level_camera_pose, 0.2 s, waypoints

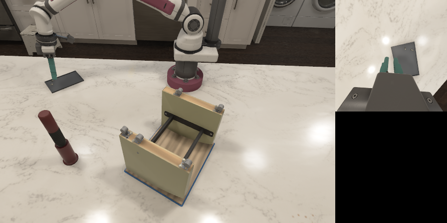R -456 526 700, -14 98 -12, -38 6 92, 14. Camera 610, 3 72 69, 100 -4 0
R386631425486598488462506592014

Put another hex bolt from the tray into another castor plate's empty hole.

R378636432483598489453502588014
